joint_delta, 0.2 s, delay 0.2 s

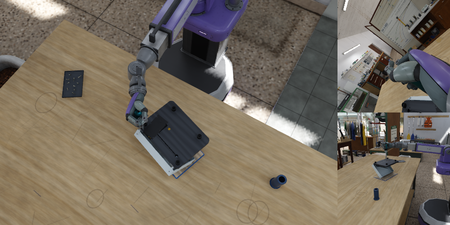R joints -5 94 70 83 -32 11, 761 214 340, 28 96 2, 96 -28 -4, 0, tips 38 65 101, 19 32 74, 6 29 74, -8 25 71, -22 30 73. Torso joints 545. Base. Camera 1023 477 1300, -33 -22 -92, -53 85 -2

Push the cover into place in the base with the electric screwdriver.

R500508501489499515500t496501500i500500499m501500491r501503476l505499475 B500500500
